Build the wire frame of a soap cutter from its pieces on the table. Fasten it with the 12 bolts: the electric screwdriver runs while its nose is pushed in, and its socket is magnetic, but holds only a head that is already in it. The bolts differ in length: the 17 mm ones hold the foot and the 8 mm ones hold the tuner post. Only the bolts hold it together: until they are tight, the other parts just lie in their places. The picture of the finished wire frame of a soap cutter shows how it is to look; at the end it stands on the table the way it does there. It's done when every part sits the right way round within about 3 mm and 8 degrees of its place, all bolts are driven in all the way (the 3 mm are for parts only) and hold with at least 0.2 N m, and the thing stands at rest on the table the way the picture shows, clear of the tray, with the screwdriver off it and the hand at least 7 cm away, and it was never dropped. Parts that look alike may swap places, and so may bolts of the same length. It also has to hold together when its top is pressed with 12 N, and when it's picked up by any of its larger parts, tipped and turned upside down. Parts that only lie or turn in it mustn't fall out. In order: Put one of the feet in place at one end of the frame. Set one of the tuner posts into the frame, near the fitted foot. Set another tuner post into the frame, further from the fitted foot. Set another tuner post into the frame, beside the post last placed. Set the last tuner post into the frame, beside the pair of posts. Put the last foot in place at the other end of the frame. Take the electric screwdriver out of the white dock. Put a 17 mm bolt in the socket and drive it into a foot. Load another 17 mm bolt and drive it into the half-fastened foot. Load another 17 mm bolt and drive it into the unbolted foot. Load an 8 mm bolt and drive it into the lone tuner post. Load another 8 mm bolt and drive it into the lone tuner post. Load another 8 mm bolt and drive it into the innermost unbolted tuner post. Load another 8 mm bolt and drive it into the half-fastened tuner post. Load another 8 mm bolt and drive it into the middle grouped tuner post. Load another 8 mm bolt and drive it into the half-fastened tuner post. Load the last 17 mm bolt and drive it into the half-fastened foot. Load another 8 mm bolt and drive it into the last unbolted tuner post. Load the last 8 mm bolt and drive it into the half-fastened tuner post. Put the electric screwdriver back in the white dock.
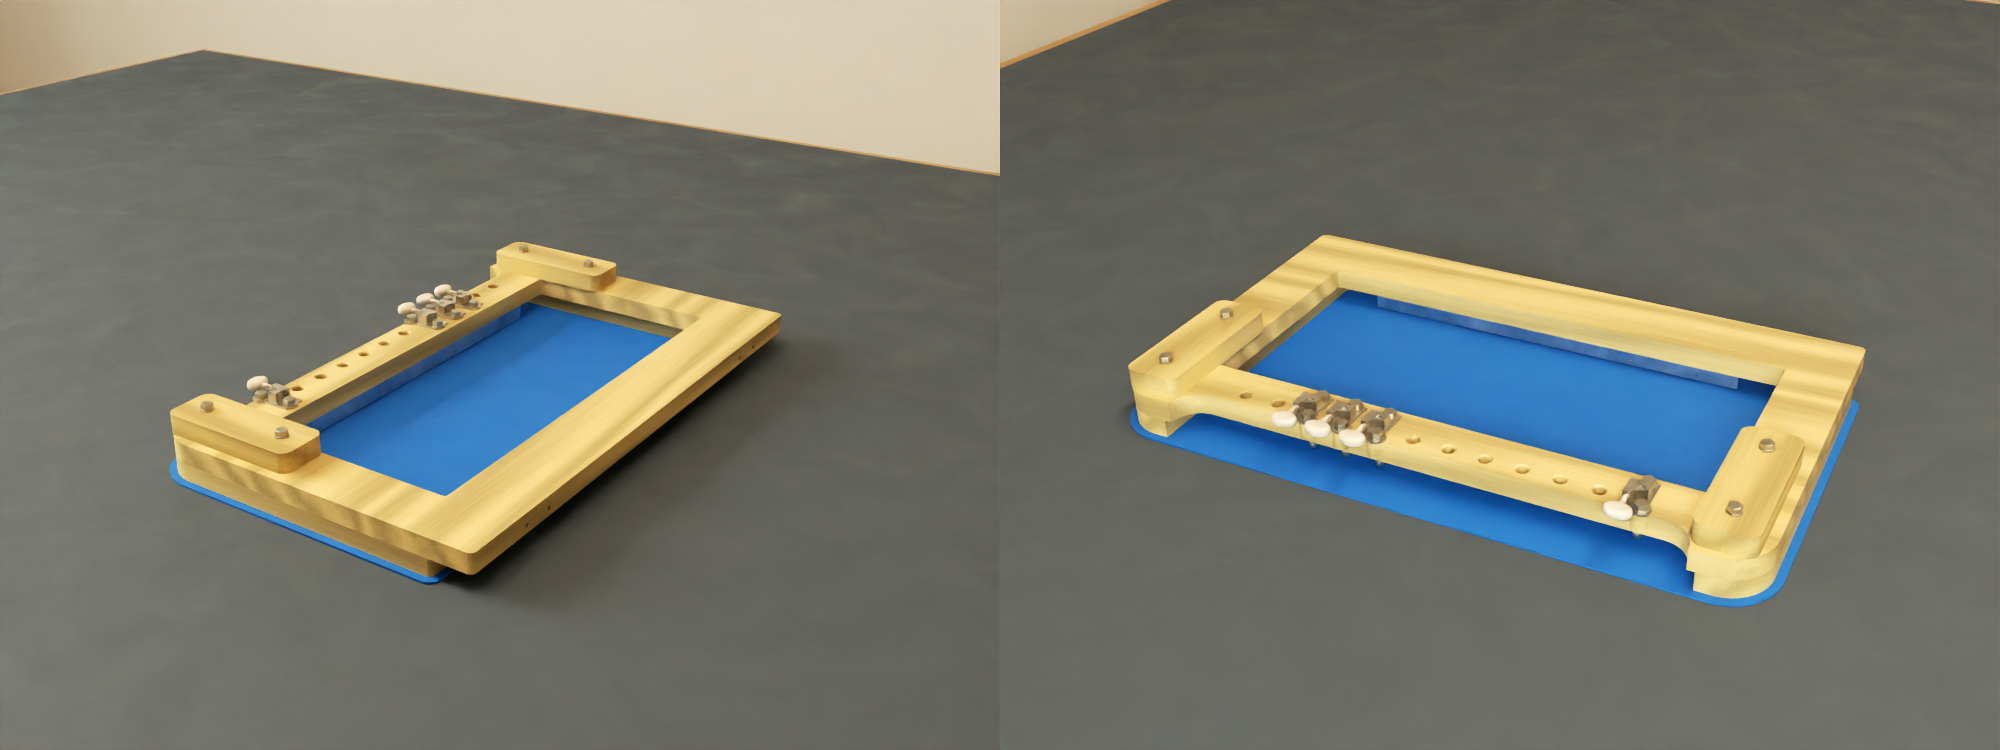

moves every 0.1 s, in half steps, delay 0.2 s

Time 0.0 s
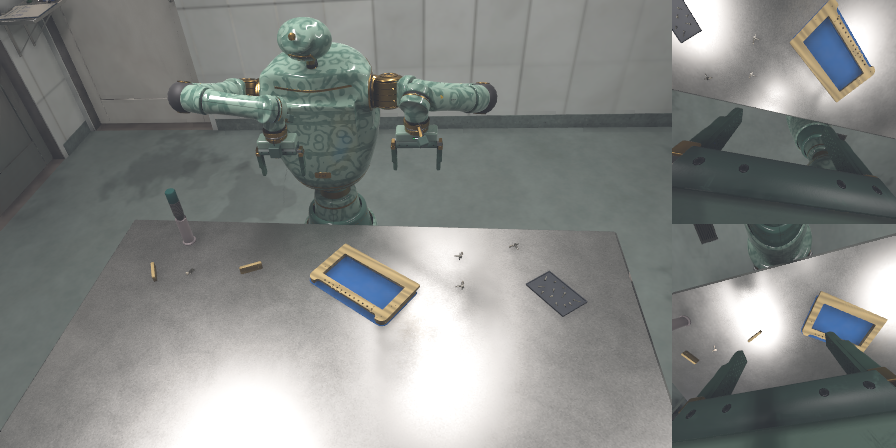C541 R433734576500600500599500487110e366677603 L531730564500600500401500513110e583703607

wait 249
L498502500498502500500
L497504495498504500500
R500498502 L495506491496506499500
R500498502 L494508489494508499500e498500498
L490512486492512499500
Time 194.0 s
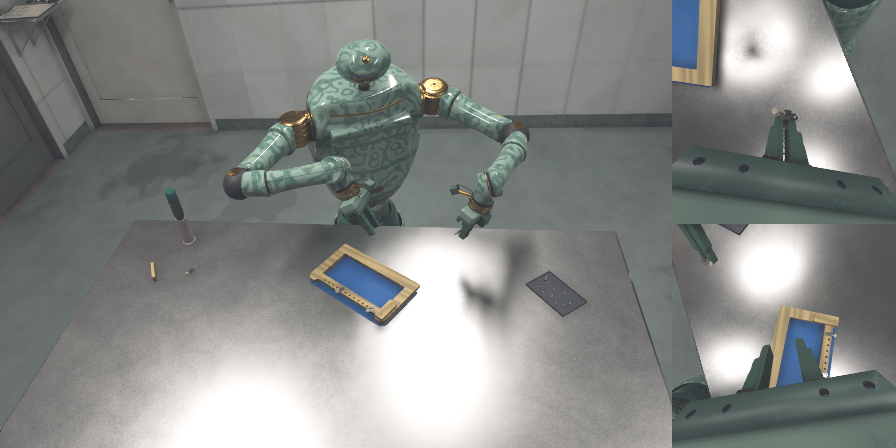C541 R500768545547583470469484406033e402730562 L560790553469595509568516572005e611744612

R511510498 L390474481513480518500
R507510497500500498500 L388472481513480516500
L386470480513480516500
L392472482513482516500
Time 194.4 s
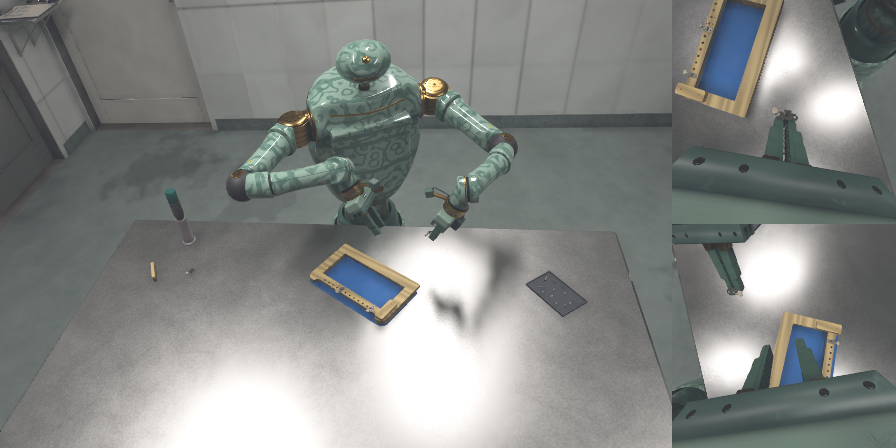C541 R503770544548582470470483406033e404730561 L539785549457589512556516582005e602747604

R500500502 L401476483513484516500
L418478484512486514500
L434480485510488512500
L455486490507492507500
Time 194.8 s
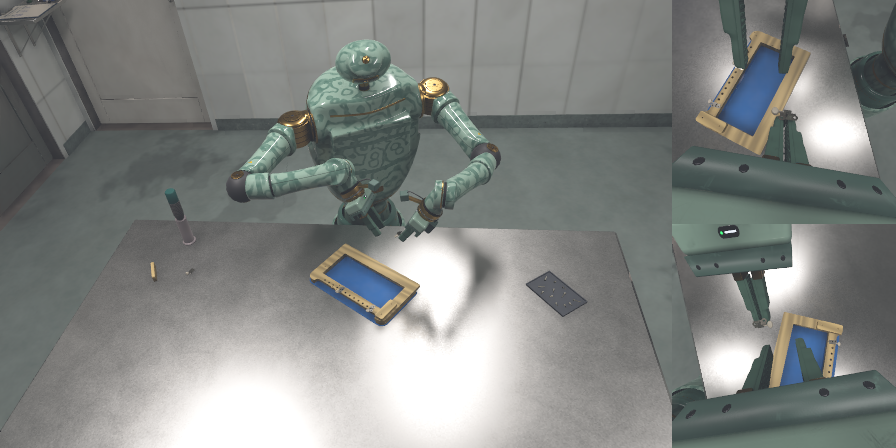C541 R503770544549582470470483406033e404731561 L516780545445582515543512589005e588749596

L474492496503496505500
L488496498
hold
hold
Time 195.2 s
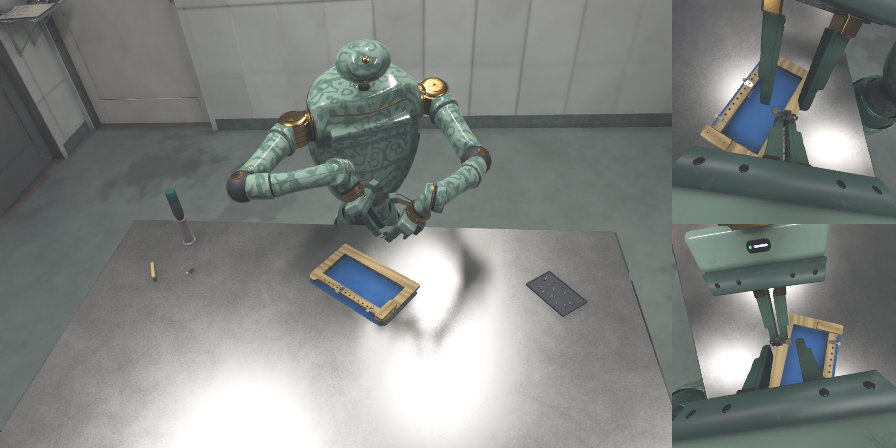C541 R503770544549582470470483406033e404731561 L508777543440579516538510592005e580749593

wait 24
R500502498
R503506496504498503500
R505508497506498503500
R505508497
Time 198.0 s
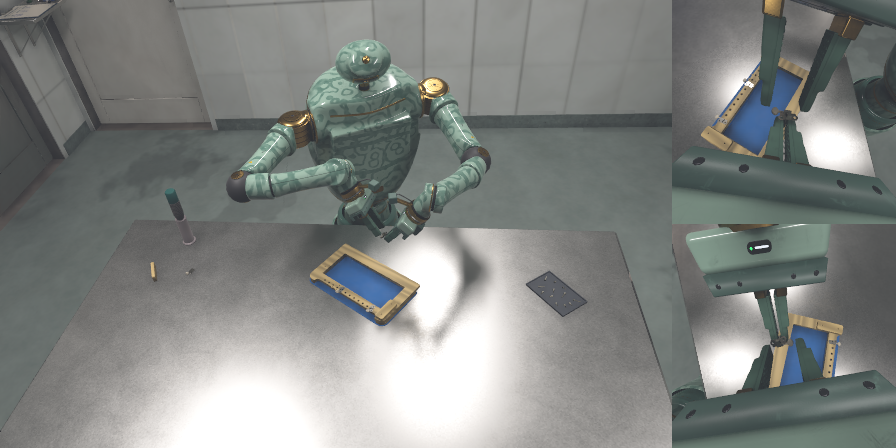C541 R503771544549582470470483406033e404731561 L507777543440579516538510592005e580749593

R503508496502500500500
R502508498 L500498502
R504508499
R504508499
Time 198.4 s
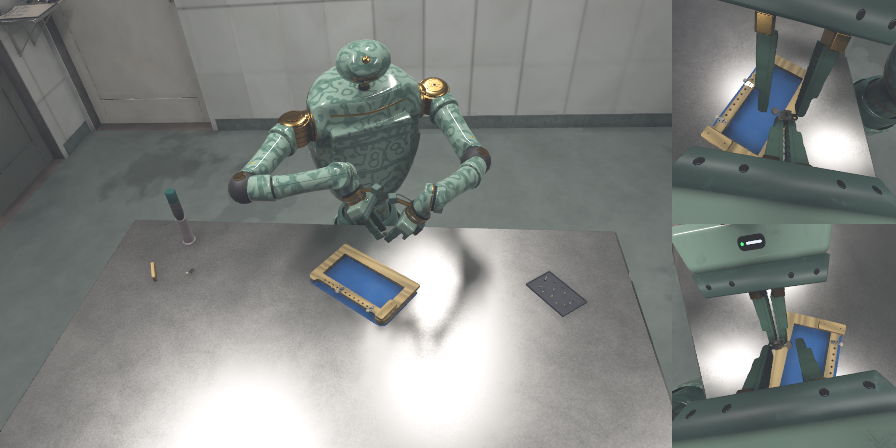C541 R504773543548583472471485405033e405732561 L507777543440579516538510592005e580749593

R505506497
R500498502
R498496502
hold
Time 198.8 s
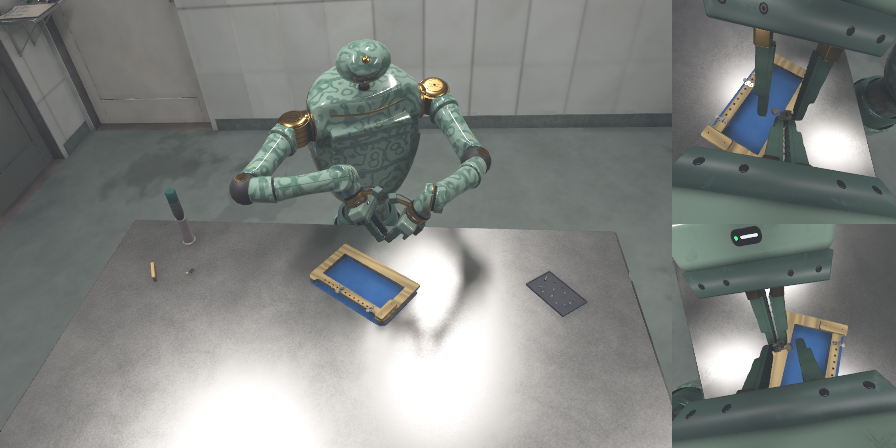C541 R504774542548583473471486405033e406733560 L508778543441579515538510592005e580749593

hold
hold
hold
R500498502500500500467
hold
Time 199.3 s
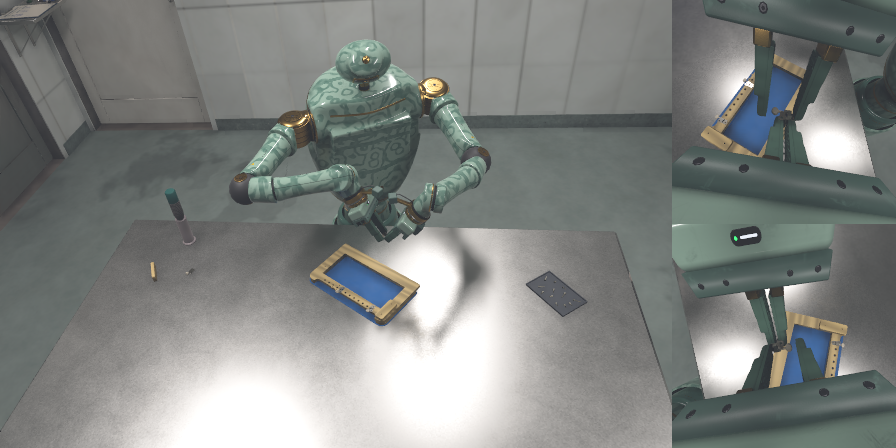C541 R504774543548583473471486405033e405733560 L507777543440579516538510592005e580749593

hold
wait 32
L500500502500500500518
hold
R500500500
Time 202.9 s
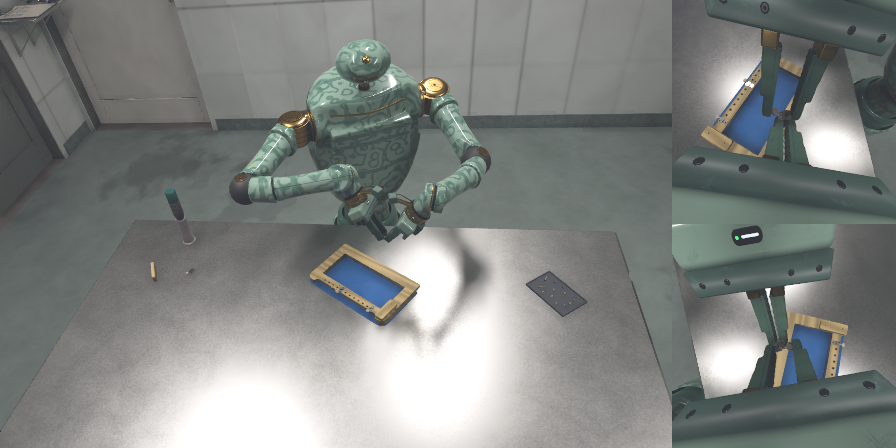C541 R504774543548584473471486405024e405733560 L507777543440579515538510592005e580749593

hold
L502498500
R500496502 L504494501
R497494504 L506490501
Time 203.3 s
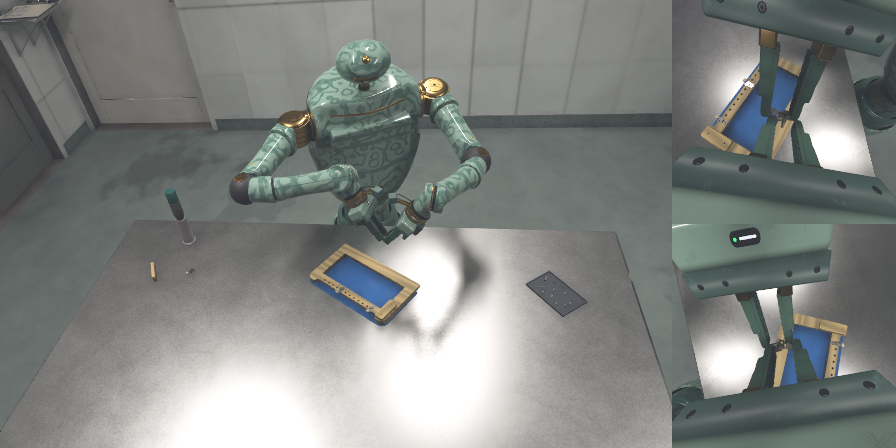C541 R504774542548583473471486405024e405733560 L507777543440579515538510592023e580750593

R493492503 L512484500498502500500
R487494504504502503500 L520482499496504499500
R480500501507504505500 L530482503492510499500
R468510495511508508500 L537488510486520498500
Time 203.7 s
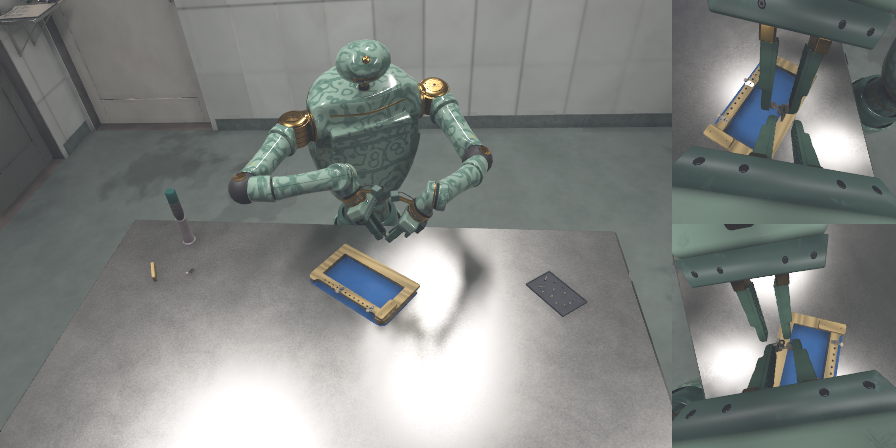C541 R503773543548584473471486405024e405733561 L510775543441579515538511592023e581748593

R453526488514512513500 L546496518476530496500
R442538482518516515500 L552504527470538497500
R437546479521520520500 L560510530468544497500
R433550476523522522500 L561514533468548495500
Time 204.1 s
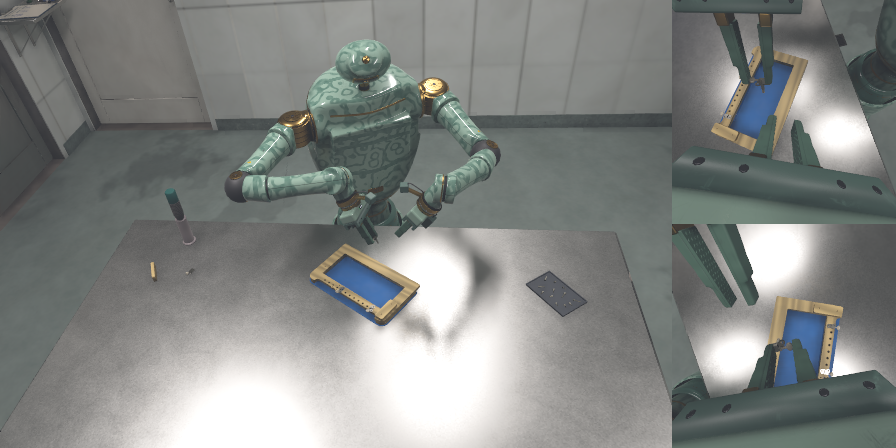C541 R495777541540589478465492407024e402732562 L518773545445582514554522581023e587745595

R433552476523524522500 L559516532467550492500
R433552476520524524500 L557516534469552493500
R433550476518524523500 L559514534471554493500
R435548477516522523500 L561514535471554493500
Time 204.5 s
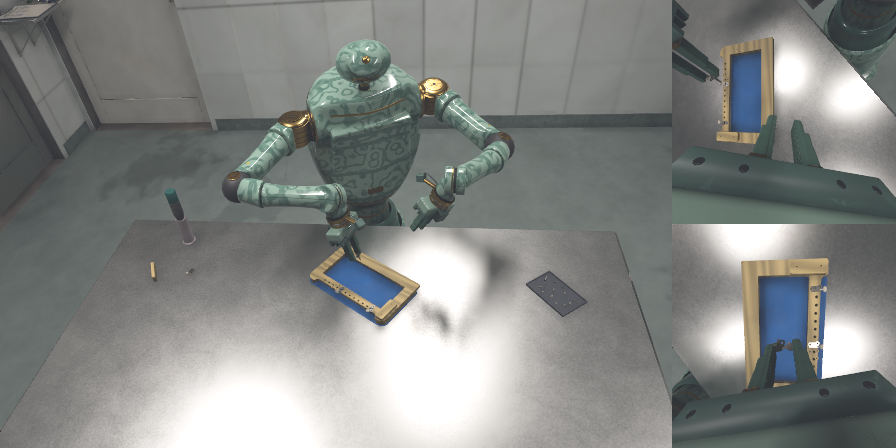C541 R481788535522597488450501413024e399733564 L531777552453588512579536550023e599744601

R445544480513520520500 L559516532473554493500
R456538484509516518500 L559516532475554492500
R469536491506510513500 L559518532475556492500
R481532495505506509500 L559518534475556492500
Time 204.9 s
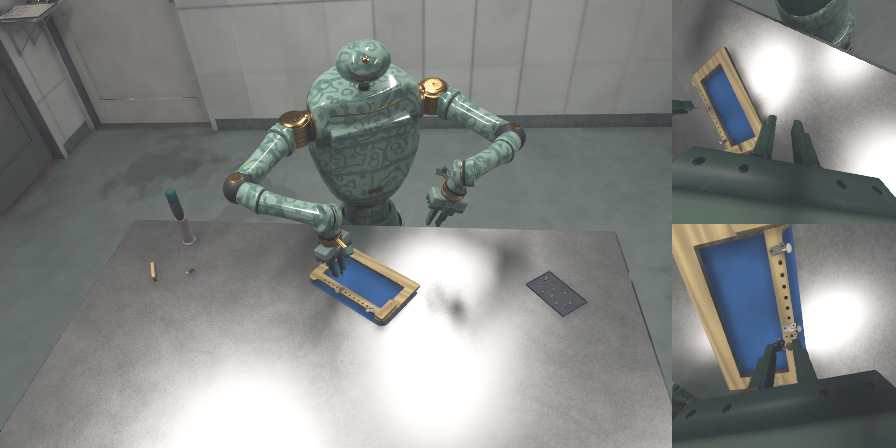C541 R468798530505600498437502422024e400734563 L544780559462592510593537506023e609741609

R490526498 L557518534477556490500
R496518499 L559516534479556490500
R498512500 L559514534482558489500
R500506502 L561512535484558489500
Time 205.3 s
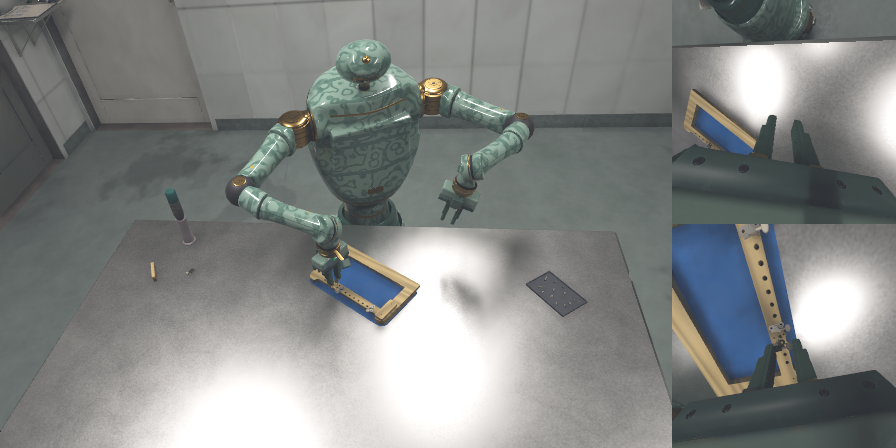C541 R464805529500600501434500425024e401736563 L557784566472596507588528461023e617738617

L561512533486558489500
R500500502 L561514533486558489500
L562514531488560488500
L561514533490560488500
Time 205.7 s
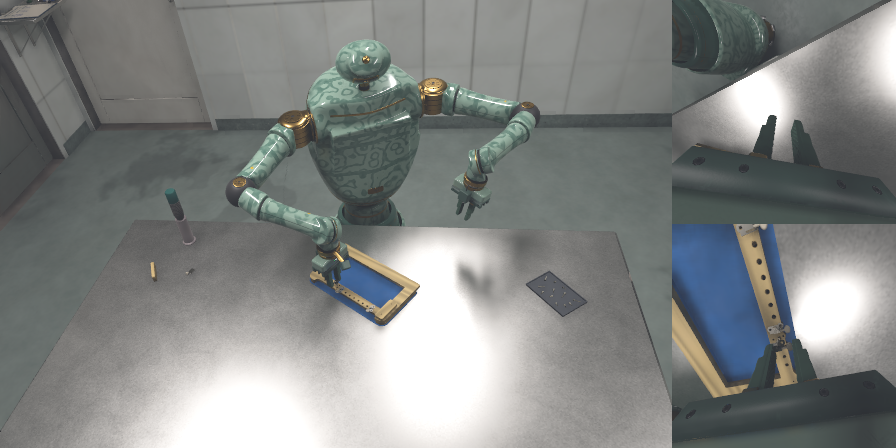C541 R464806529500600500434500425024e401737563 L570787574482598505564515425023e624734627

L559516532490558488500
L555516532492556486500
L550512529494552487500
L545508524496544489500
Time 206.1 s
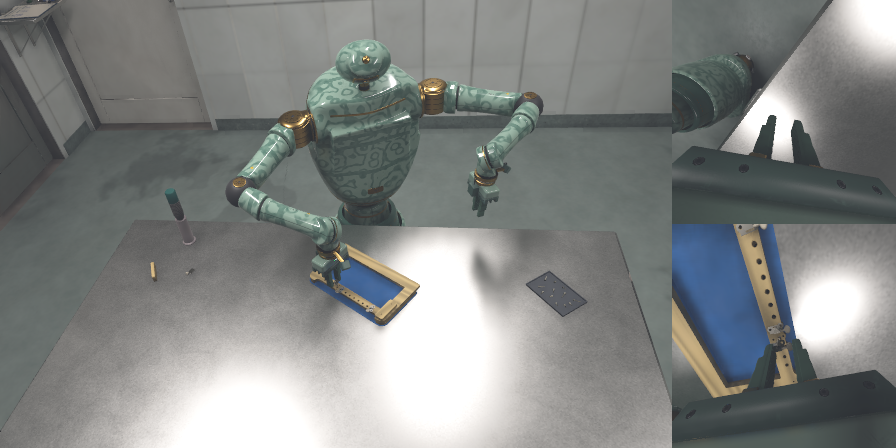C541 R464807529500600500434500425024e401737563 L583791580492600502526504404023e628732637

L533508520497532493500
L522506514499522496500
L511502506501512496500
L504500503500504498500
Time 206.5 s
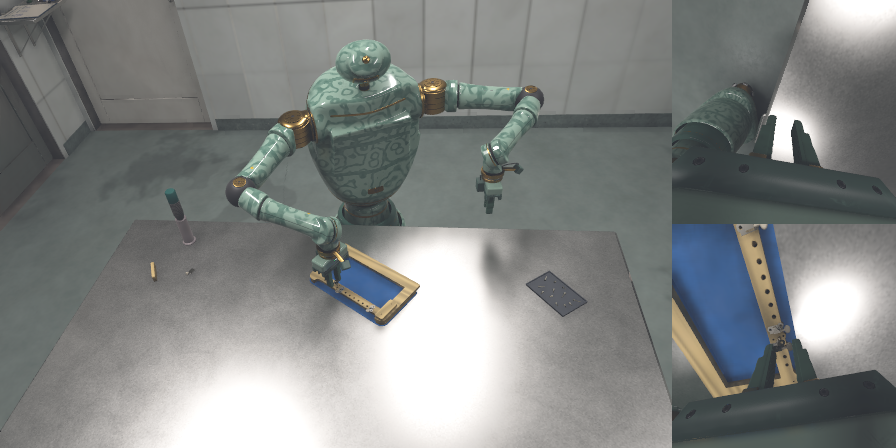C541 R464807529500600500434500425024e401737563 L591793585499600500497500400023e631731645

hold
hold
hold
hold
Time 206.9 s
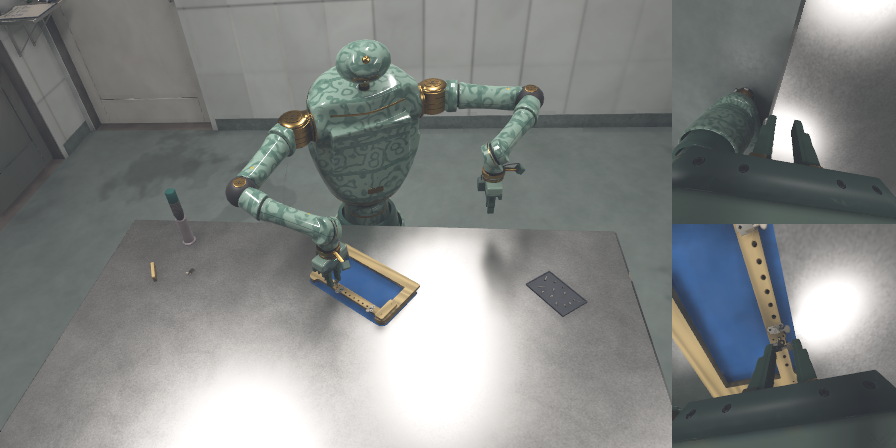C541 R464807529500600500434500425024e401737563 L592793586500600501493501400023e631730646

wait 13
R500500502500502500500
R498506502502504502500
R496508501503504505500
R498506502503504505500
R500502500502504502500
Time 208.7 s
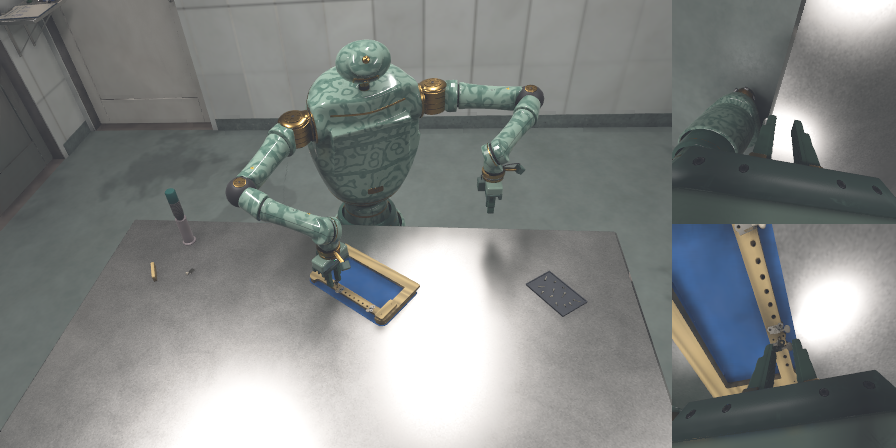C541 R464807529499600501433500426024e402738563 L592793586500600501493501400023e631730646

R502502500
hold
R500502502
R499502504
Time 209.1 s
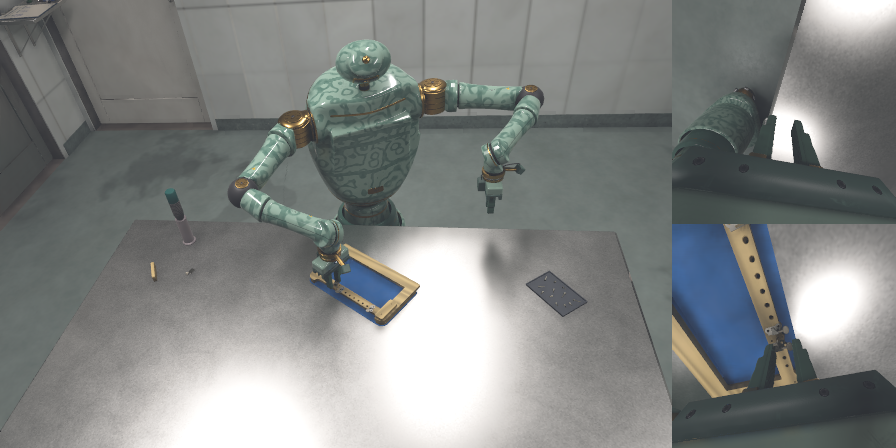C541 R464808529497600502431500428024e403738562 L592793586500600501493501400023e631730646

R497502504
R498502502
R498502500
R498502498
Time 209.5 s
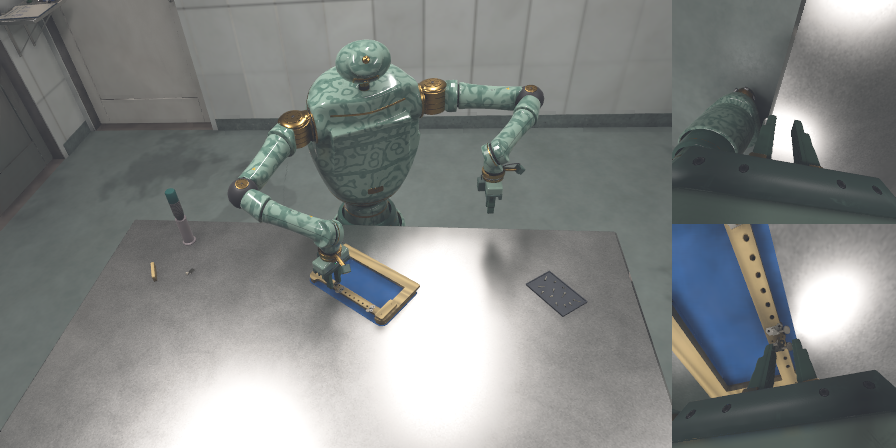C541 R464809529497600502431500428024e403738562 L592793586500600501493501400023e631730646

R500502498
hold
R502502500
R502502502
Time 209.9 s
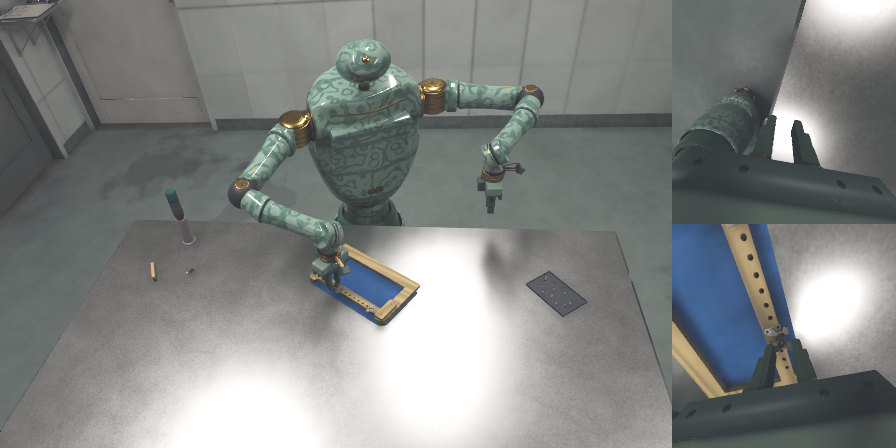C541 R464810529497600503431500428024e403739562 L592793586500600501493501400023e631730646

R502502502
R499502504
R498502502
R496502501
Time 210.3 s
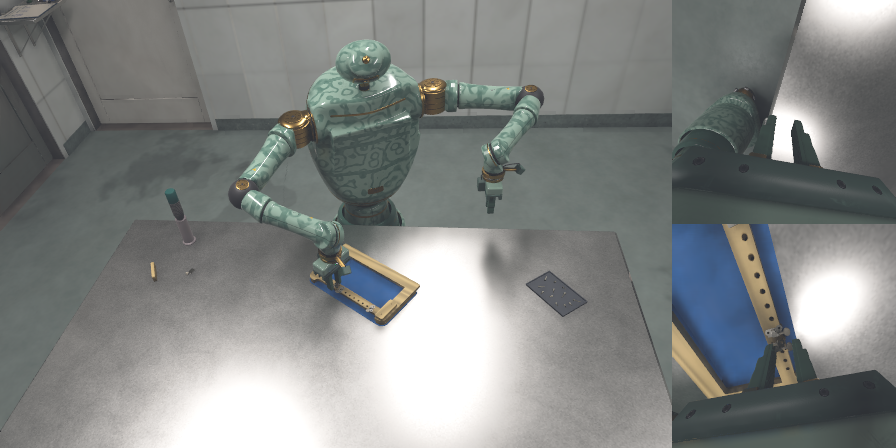C541 R464810529497600502431500428024e403739562 L592793586500600501493501400023e631730646

hold
R498502500
R498502498
R500502498500500502500
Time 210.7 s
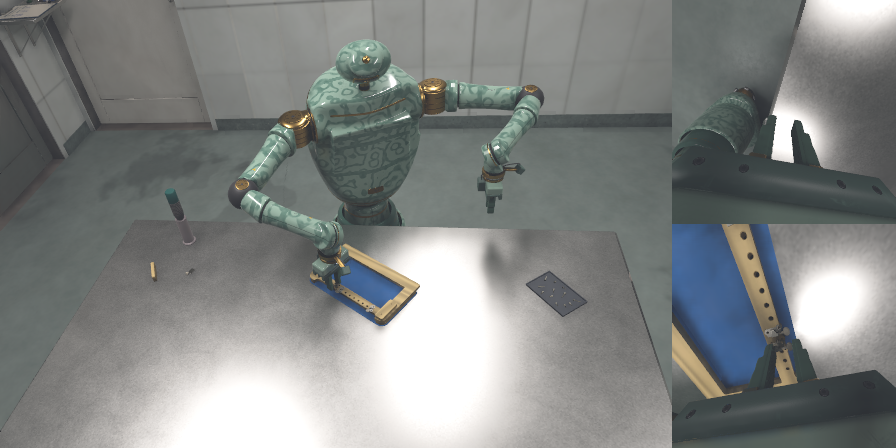C541 R464810529498600502431500428024e403739562 L592793586500600501493501400023e631730646

R502500500
hold
R502500502
R500502502
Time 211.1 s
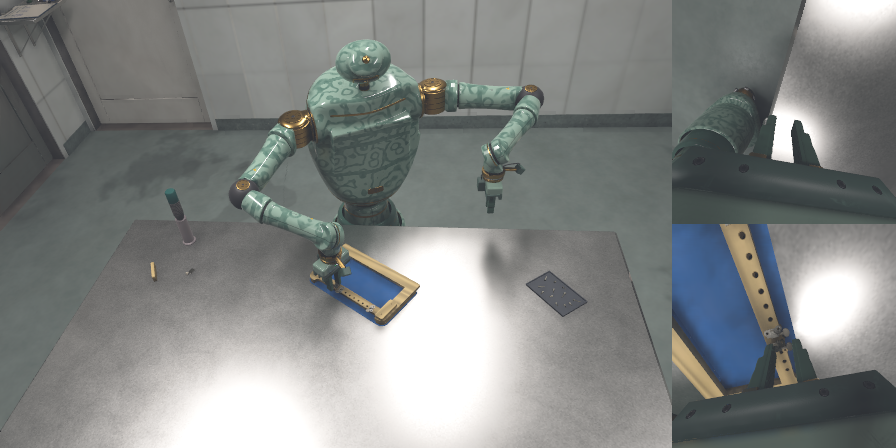C541 R464811529497600502431499428024e403739562 L592793586500600501493501400023e631730646

R499502504
R498502502
R498502502
R498502500
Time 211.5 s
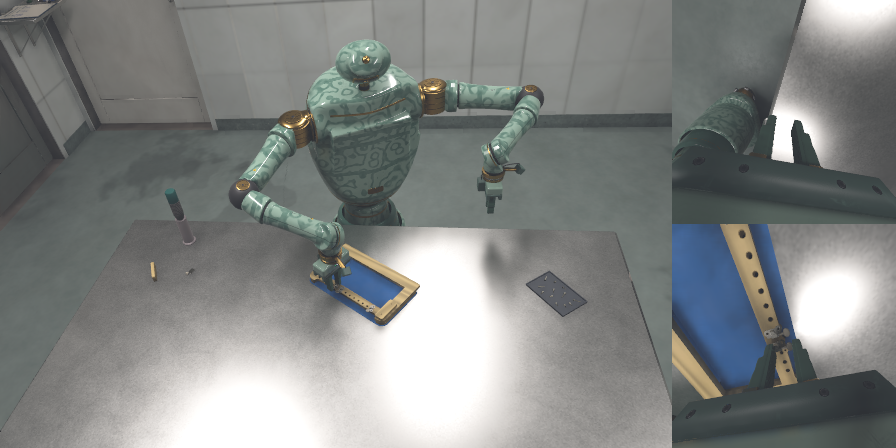C541 R464811529497600502431499428024e403739562 L592793586500600501493501400023e631730646

hold
R500502500
R502500500
R502500500
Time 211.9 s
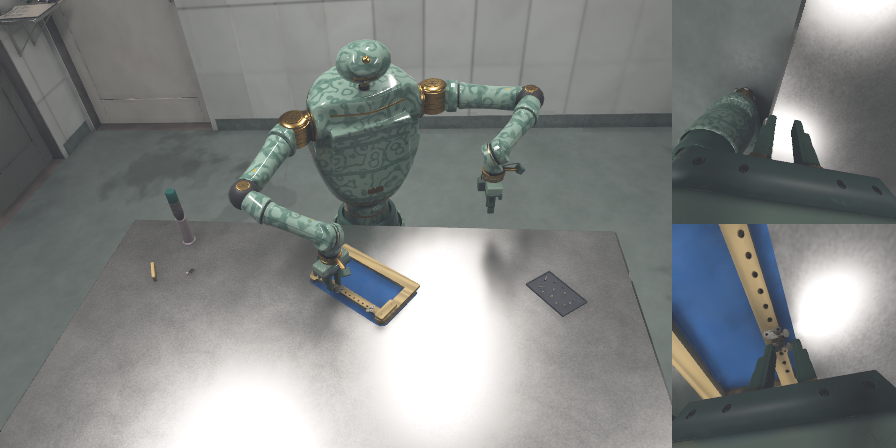C541 R464812529497600502431500428024e403740562 L592793586500600501493501400023e631730646

R502500502
R500502502
R500504502
R498504502
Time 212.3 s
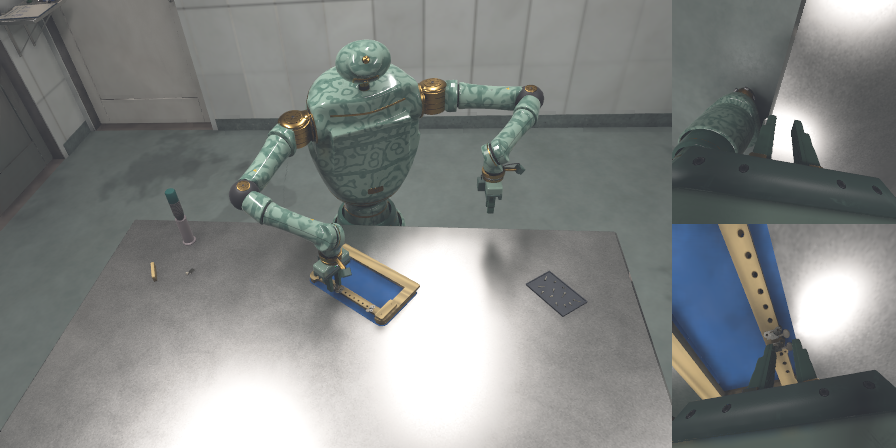C541 R464812529497600502431499428024e404740562 L592793586500600501493501400023e631730646

R498502502
R498502500
R500504500
hold
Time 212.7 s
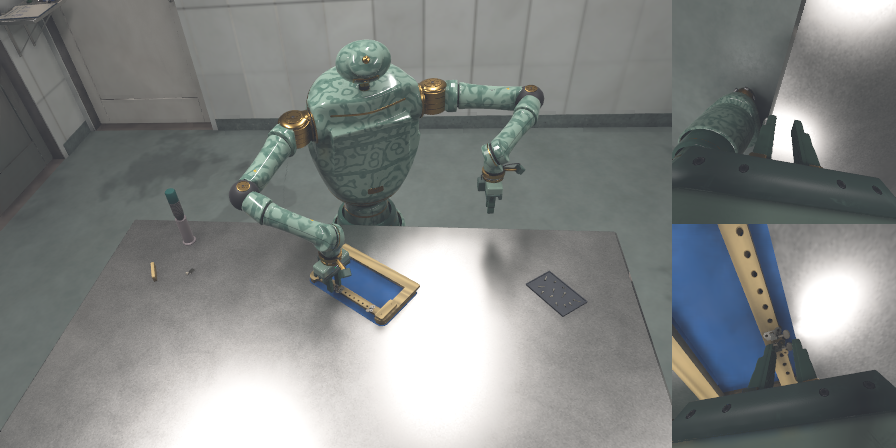C541 R464813529497600502431499428024e403740562 L592793586500600501493501400023e631730646

hold
R502504500
hold
R500504502
R500502502
hold
L500498500
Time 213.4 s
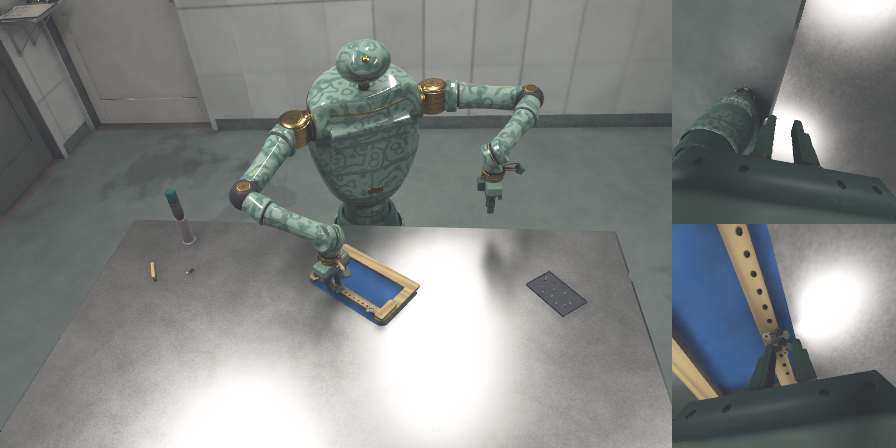C541 R464813529497600502431500428024e404740562 L592793586500600501493501400023e631730646

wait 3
Re499518504
R500502500500500500514
R500502500500500500507
R500502500500500500500
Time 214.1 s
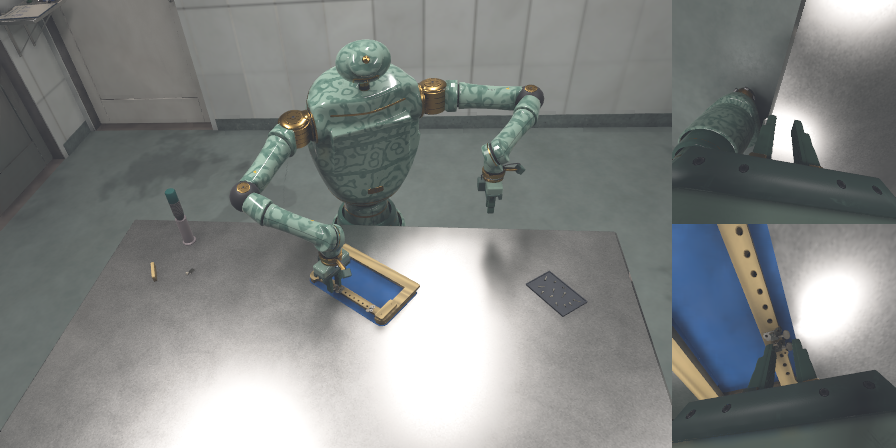C541 R464813529497600502431499428024e403742562 L592793586500600501493501400023e631730646

hold
hold
R500496500
R500488500
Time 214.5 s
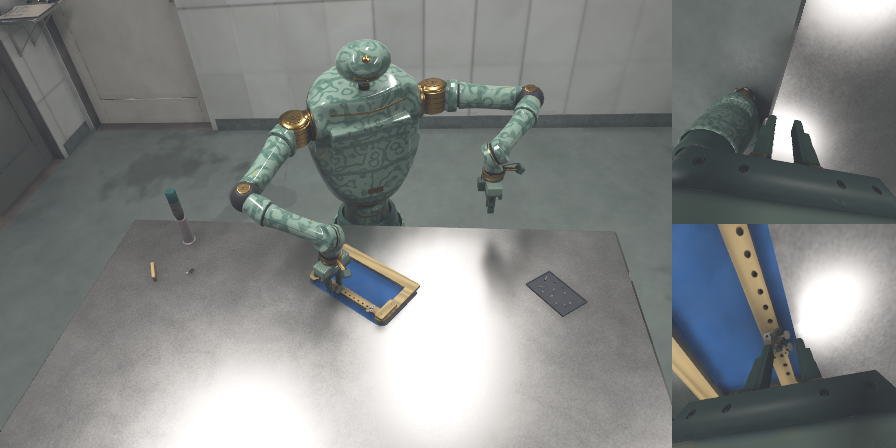C541 R464813529497600502431500428031e403742563 L592793586500600501493501400023e631730646

R500474500
R498464500
R498460500
R500464500
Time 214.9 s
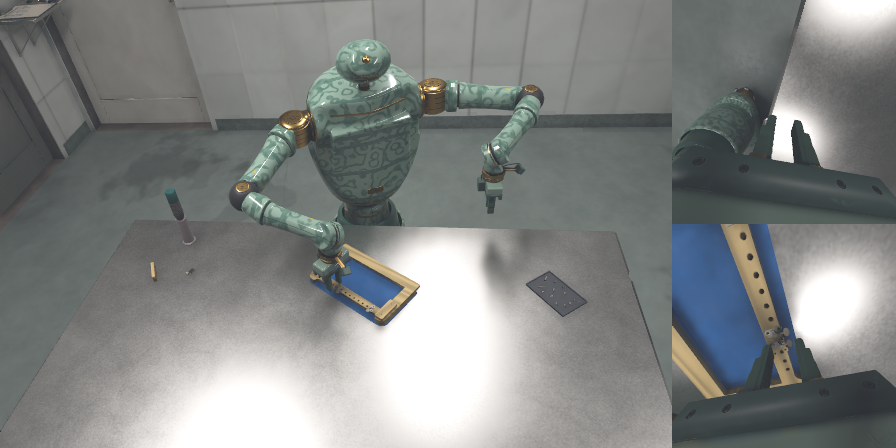C541 R464809529497600502431500428031e403741563 L592793586500600501493501400023e631730646

R502474500
R502488502
hold
R500498500
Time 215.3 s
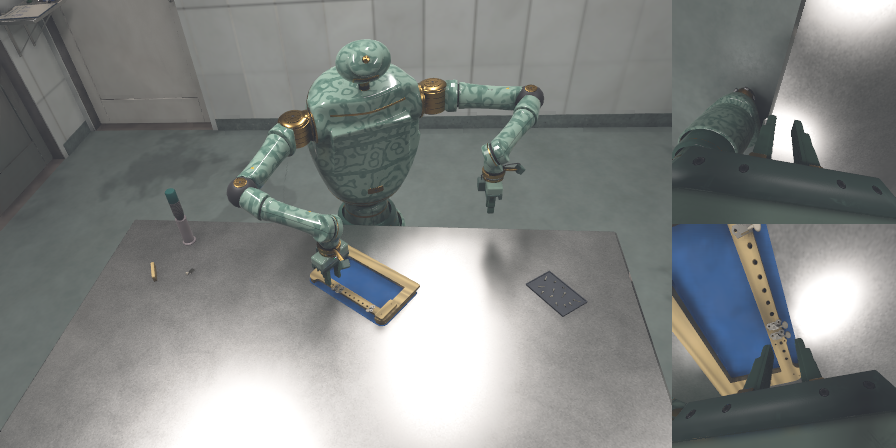C541 R464803529497600502431499428031e402738562 L592793586500600501493501400023e631730646

hold
hold
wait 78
B498495498
B495486495
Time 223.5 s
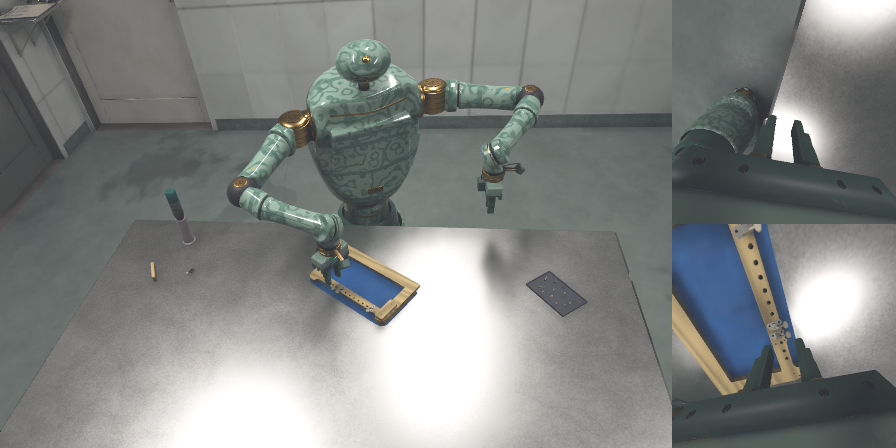C541 R464803529497600502431500428031e402737562 L592793586500600501493501400023e631730646

B491476492
B487467488
B483460485
B482456484
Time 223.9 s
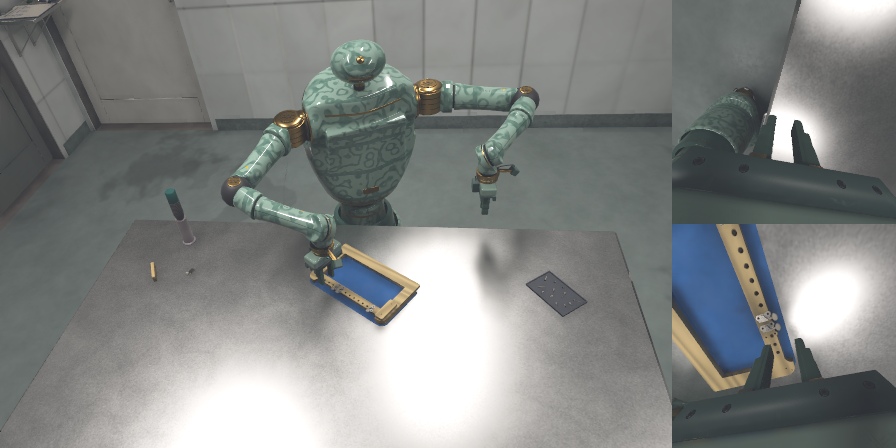C541 R456803530497600502430499429031e395737564 L585793585500600501492501400023e625730645

B481454484
B482455484
B483459485
B485464487
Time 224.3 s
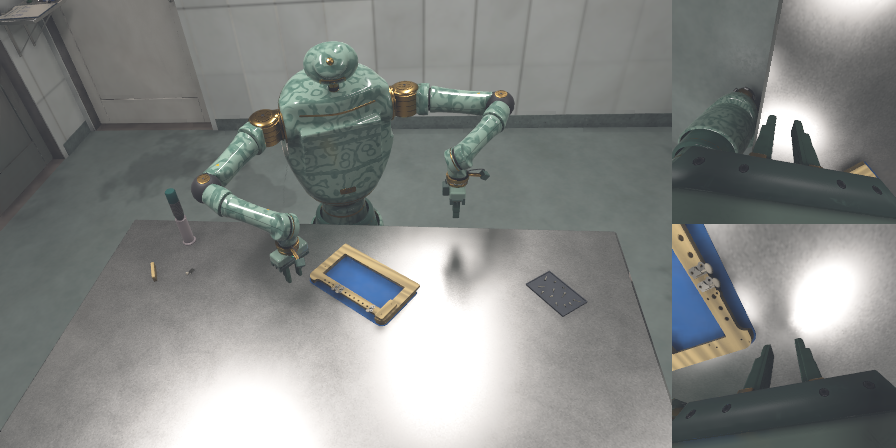C541 R430803534497600503427499432031e370737571 L561793583500600501487501401023e604730641

R502498502 B489472490
B494483494
B497492497
B497492497
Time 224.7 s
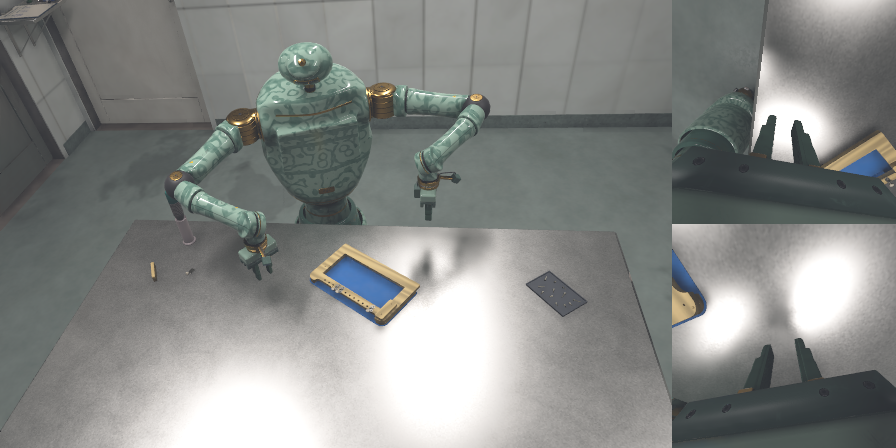C541 R407803539497600503424500435031e350737578 L541793582501600501483501401023e586730639

B495484494
B493473491
B490464488
B488457485
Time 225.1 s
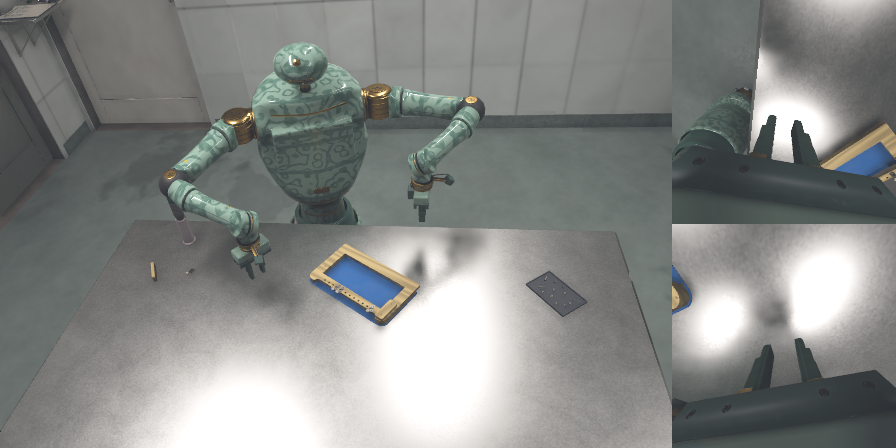C541 R402803540497600503423499436031e343737580 L535793582500600501482501402023e580730638

B487453484
B486452483
B486453484
B488457485
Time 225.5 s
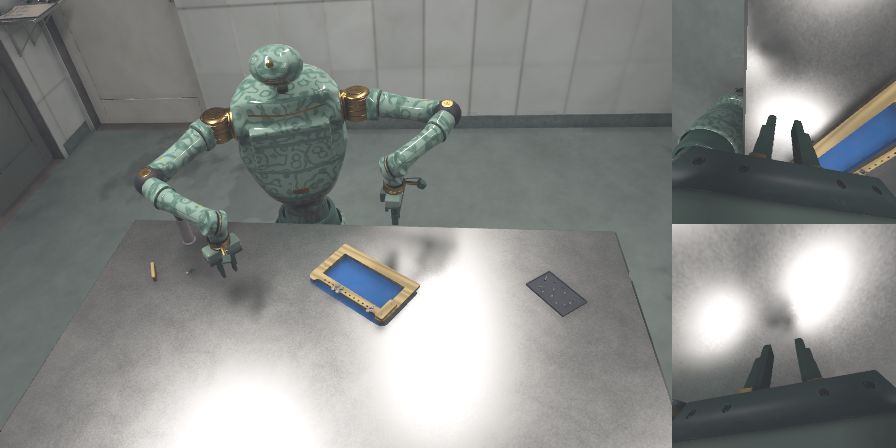C541 R377803544497600503421499439031e321737586 L512793580500600501478501402023e560730634

B490464488
B493474491
B496484494
hold
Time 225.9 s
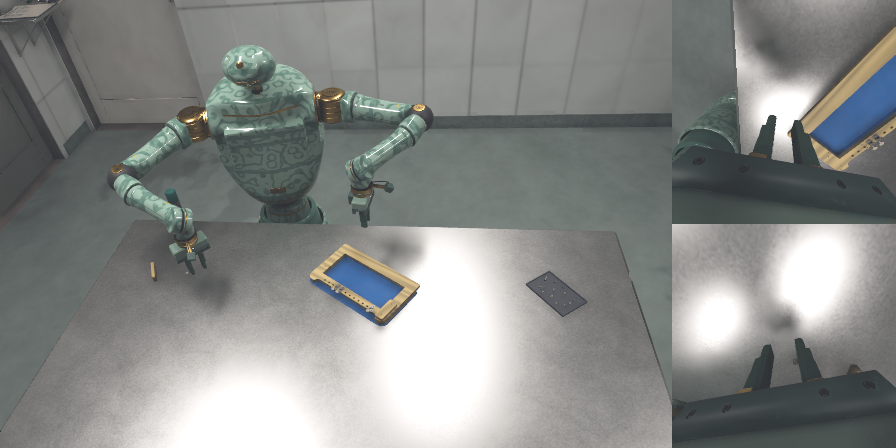C541 R351803549498600503418500443031e298737594 L488793579501600501474501404023e539730631

hold
hold
hold
hold
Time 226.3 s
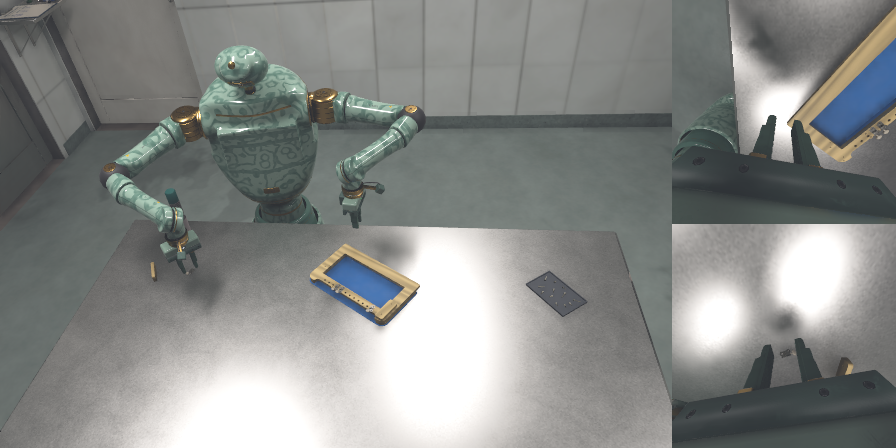C541 R346803550498600503417500444031e293737596 L484793579501600501473501404023e534730630

hold
hold
hold
hold
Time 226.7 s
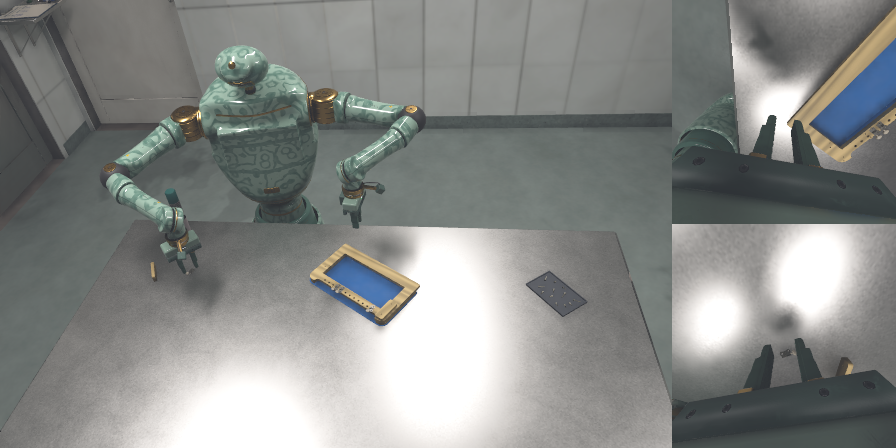C541 R346803550497600503417500444031e293737596 L484793579501600501473501404023e534730630

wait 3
R500500502500498500515
R500500502500492500500
R499500504500484500500
R499500506500474498500
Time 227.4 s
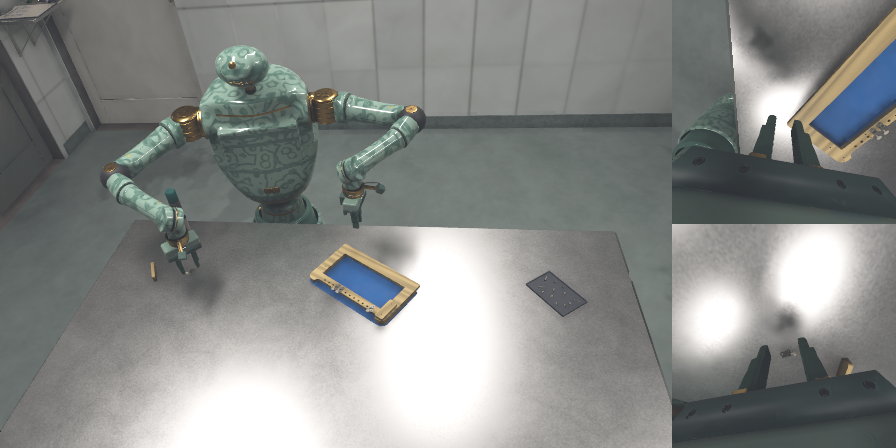C541 R346803551497600503418500442046e293737596 L484793579501600501473501404023e534730630

R496500510500464498500
R496502511500452498500
R496502511500444498500
R496502513500442498500
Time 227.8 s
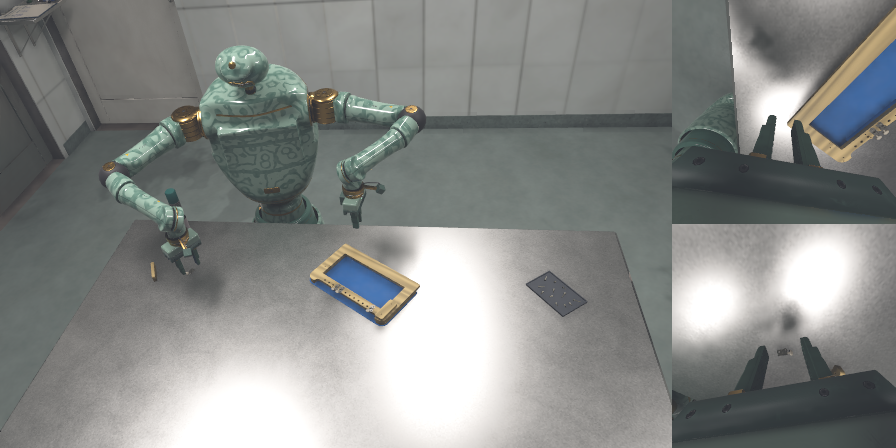C541 R346803552498600503433500425046e292737596 L484793579501600501473501404023e534730630

R496502513500440498500
R497502516500440498500
R498502514500440498500
R496502513502440498500
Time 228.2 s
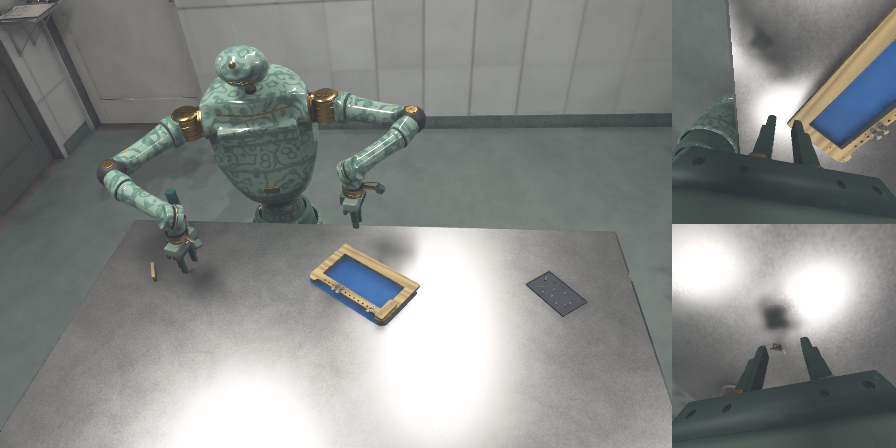C541 R345804555498600502472501404046e290735598 L484793579501600501473501404023e534730630

R496502513502440498500
R496502513500440498500
R496500513500440498500
R496500513500440498500
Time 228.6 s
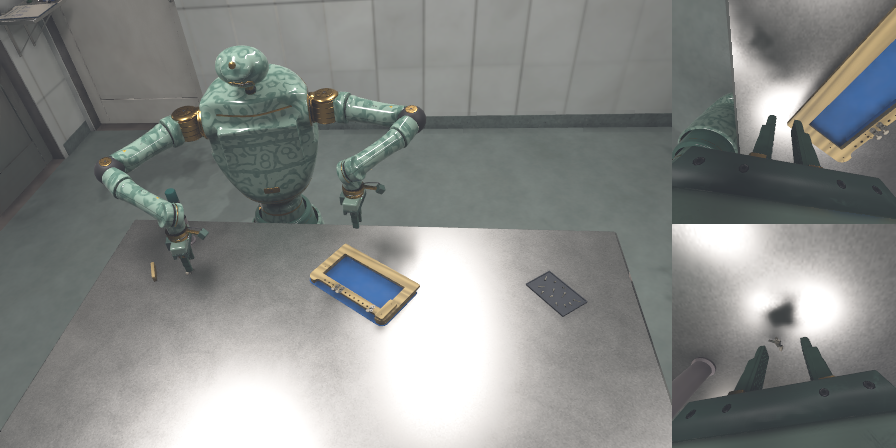C541 R344805558499600502517502402046e289733599 L484793579501600501473501404023e534730630

R496502513500440498500
R496504513500440498500
R496502511500440498500
R496502513500440500500
